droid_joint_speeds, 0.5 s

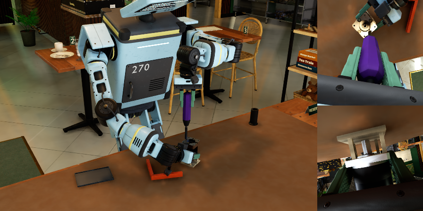R joints 70 16 -70 49 124 -75 76, 481 -17 45, -37 82 -43, -91 -41 0, 60. L joints 107 8 -81 89 88 -98 50, 458 -27 278, 2 -1 -100, -50 -86 0, 32. Torso joints 466. Camera 1559 -826 870, -78 47 -40, 52 86 -1

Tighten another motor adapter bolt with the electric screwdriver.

[0.00, 0.00, 0.00, 0.00, 0.00, 0.00, 0.00, 0.51, -0.01, 0.00, -0.01, 0.01, -0.01, 0.01, 0.00, 0.76, 0.000]
